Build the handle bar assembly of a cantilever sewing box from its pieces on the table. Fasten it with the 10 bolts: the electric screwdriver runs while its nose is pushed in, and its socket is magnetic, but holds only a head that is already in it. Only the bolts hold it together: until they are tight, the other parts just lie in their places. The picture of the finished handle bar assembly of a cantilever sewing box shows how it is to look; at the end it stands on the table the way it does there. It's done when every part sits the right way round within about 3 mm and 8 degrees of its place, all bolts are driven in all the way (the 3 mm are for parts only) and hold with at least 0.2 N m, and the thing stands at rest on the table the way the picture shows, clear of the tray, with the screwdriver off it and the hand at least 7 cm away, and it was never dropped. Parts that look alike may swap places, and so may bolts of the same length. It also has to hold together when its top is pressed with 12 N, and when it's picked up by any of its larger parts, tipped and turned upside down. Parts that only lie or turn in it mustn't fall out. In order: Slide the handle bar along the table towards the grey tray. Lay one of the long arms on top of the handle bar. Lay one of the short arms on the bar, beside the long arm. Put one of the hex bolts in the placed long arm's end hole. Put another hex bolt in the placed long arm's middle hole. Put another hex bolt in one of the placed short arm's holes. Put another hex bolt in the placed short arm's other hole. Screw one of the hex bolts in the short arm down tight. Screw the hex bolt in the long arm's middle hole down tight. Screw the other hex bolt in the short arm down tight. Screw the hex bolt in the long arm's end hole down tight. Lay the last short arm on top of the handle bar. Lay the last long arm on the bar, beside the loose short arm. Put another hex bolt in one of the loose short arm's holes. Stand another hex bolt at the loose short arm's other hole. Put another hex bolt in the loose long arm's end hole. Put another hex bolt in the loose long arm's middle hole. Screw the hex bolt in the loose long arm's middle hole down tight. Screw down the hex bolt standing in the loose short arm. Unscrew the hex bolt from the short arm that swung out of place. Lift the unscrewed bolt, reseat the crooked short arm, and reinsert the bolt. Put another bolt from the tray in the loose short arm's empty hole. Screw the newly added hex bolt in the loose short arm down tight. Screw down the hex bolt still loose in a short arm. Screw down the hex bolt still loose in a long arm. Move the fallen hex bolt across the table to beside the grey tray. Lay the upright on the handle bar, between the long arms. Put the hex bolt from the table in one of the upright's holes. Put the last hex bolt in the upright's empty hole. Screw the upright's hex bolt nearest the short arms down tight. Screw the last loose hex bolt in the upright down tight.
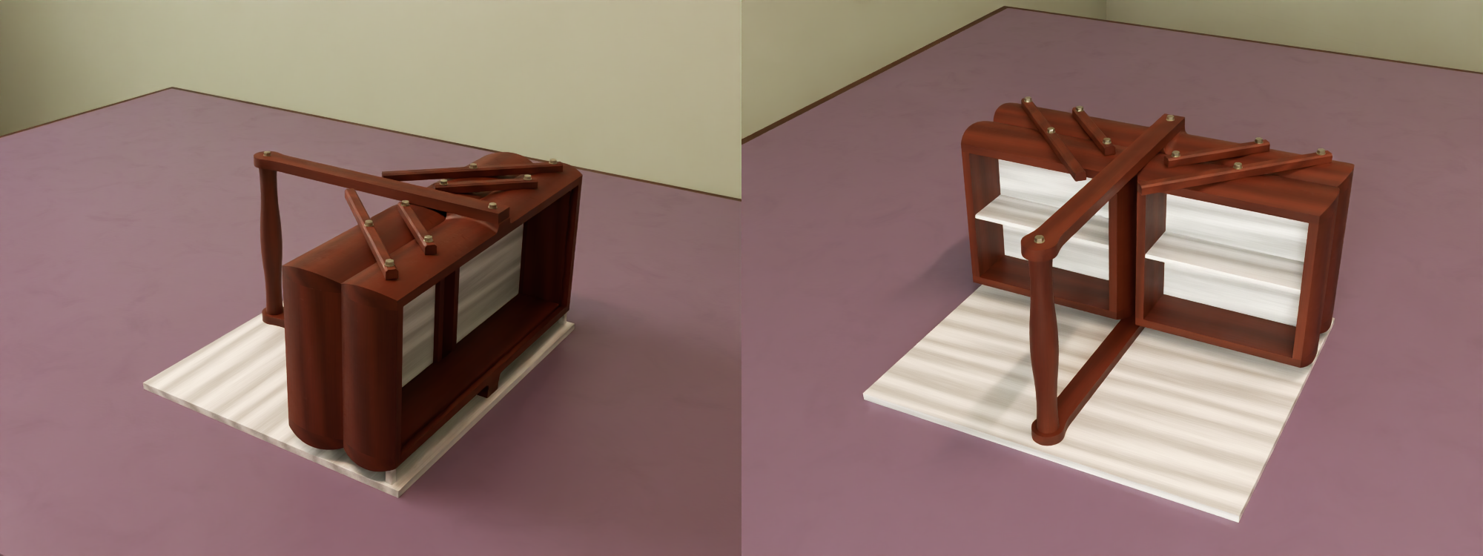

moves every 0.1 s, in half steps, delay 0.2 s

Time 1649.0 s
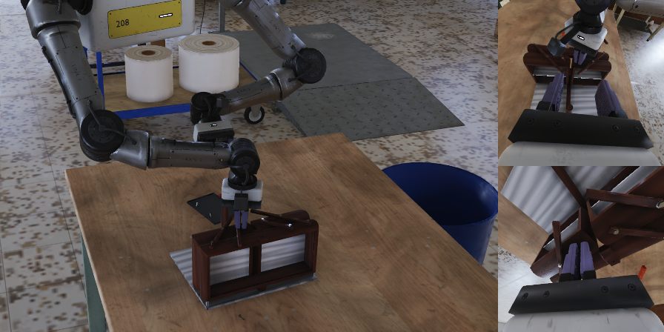C527 R506749654504600499597496474004e424689651 L491723693534537414407499463054e546687772

R500500500500618500500
R500500500500588500514
R500500500500500500505
R500500500500420500500
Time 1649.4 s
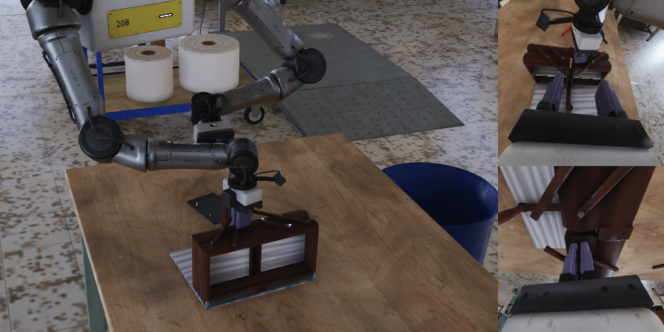C527 R504749653501600496538496408004e423694658 L491723693534537414407499463054e546687772

R500500500500386500500
R500498500500380500500
R498498499500380500500
R500500500500382500500e508468464
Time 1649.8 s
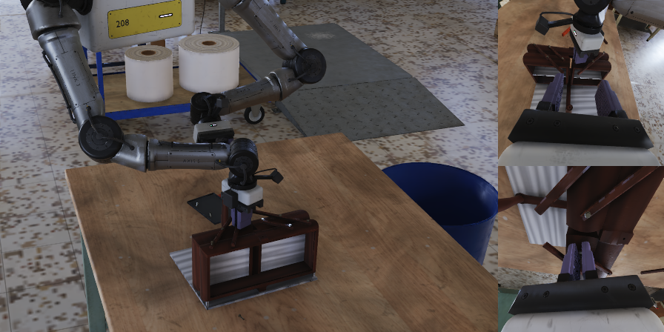C527 R505749653503600497584496446009e423690653 L491723693534537414407499463054e546687772

R500500500502382501500
R500500500502382501500
R500500500500382500500
R500500500500382500500e510470474
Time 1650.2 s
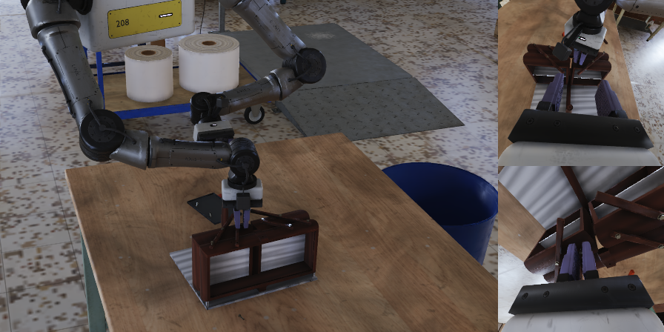C527 R506749655504600501590496543009e425684646 L491723693534537414407499463054e546687772

R501498498500382500500
R501498498500382500500
R499500502502382501500
R499500502502382501500e513470482
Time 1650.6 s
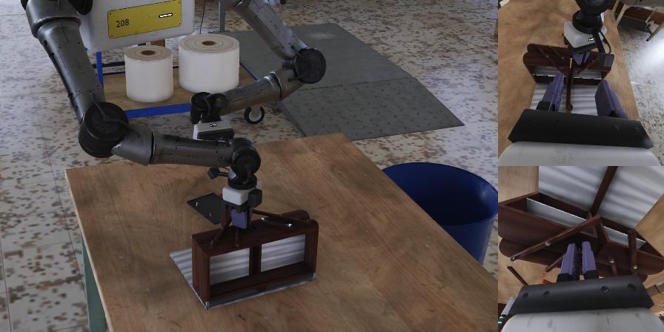C527 R506749656503600503534496594009e427678641 L491723693534537414407499463054e546687772

R501500498500382500500
R501500498500382500500
R500500500500382500500
R500500500500382500500e513472488
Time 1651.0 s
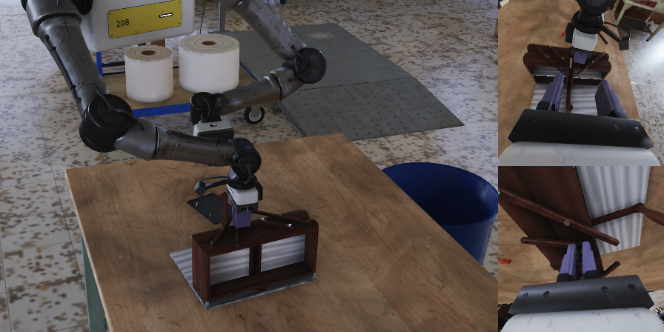C527 R504749657499600504449496586009e430672638 L491723693534537414407499463054e546687772

R500500500500380500500
R500500500500382500500
R500500500500382500500
R500500500500380500500
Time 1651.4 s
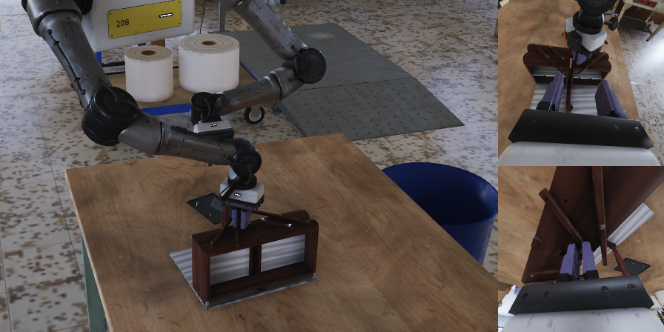C527 R503749656496600501400496503009e433667636 L491723693534537414407499463054e546687772

R500500500500382500500e515476495
R500500500500382500500
R500500500500382500500
R500500500500382500491
